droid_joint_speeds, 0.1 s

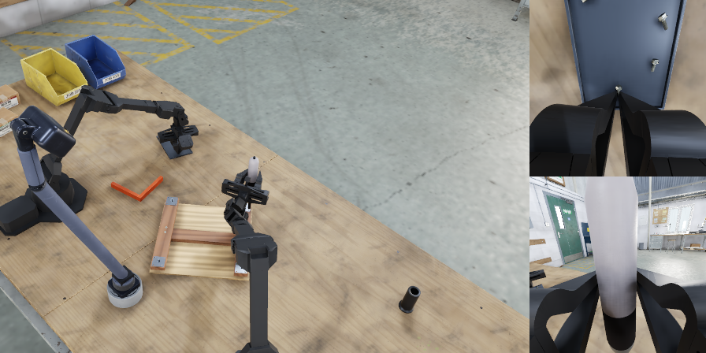R joints 53 26 98 -136 43 -36, 506 -37 202, 91 42 0, 42 -91 1, 32. L joints 12 33 83 0 65 -101, 533 367 15, 0 0 -100, 92 -39 0, 2. Camera -453 -778 1339, 59 43 -69, 66 -74 10

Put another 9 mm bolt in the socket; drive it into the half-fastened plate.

[0.00, 0.01, 0.00, -0.01, 0.01, 0.01, 0.68, 0.00, 0.00, 0.00, 0.00, 0.00, 0.00, 1.00]
